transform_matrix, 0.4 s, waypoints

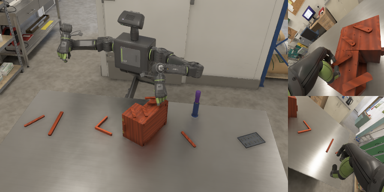R 412 -330 1078, 0 1 -100, 97 26 0, 19, tips 17 23 106, 17 70 107, 6 44 74, -10 41 66, -21 39 59. L 455 365 958, -3 4 -100, -89 -46 0, 4, tips 17 -33 106, 18 -60 107, 7 -45 63, -10 -42 56, -22 -42 51. Base. Camera 1808 843 2090, -74 -31 -60, -40 92 1
right matrix: -0.259 0.966 0.000 0.412 0.966 0.259 0.006 -0.330 0.005 0.002 -1.000 1.078; gripper: 0.019; thumb: 0.017 0.023 0.106; index: 0.017 0.070 0.107; middle: 0.006 0.044 0.074; ring: -0.010 0.041 0.066; little: -0.021 0.039 0.059
left matrix: 0.458 -0.889 -0.025 0.455 -0.887 -0.459 0.045 0.365 -0.051 0.002 -0.999 0.958; gripper: 0.004; thumb: 0.017 -0.033 0.106; index: 0.018 -0.060 0.107; middle: 0.007 -0.045 0.063; ring: -0.010 -0.042 0.056; little: -0.022 -0.042 0.051
base: 0.000 0.000 0.000

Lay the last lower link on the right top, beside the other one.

right matrix: -0.259 0.966 0.000 0.412 0.966 0.259 0.005 -0.330 0.005 0.002 -1.000 1.078; gripper: 0.018; thumb: 0.017 0.024 0.106; middle: 0.006 0.043 0.074
left matrix: 0.485 -0.873 -0.046 0.456 -0.869 -0.488 0.083 0.365 -0.095 -0.001 -0.995 0.951; gripper: 0.000; thumb: 0.017 -0.038 0.104; index: 0.019 -0.055 0.105; middle: 0.007 -0.044 0.063; little: -0.021 -0.041 0.051
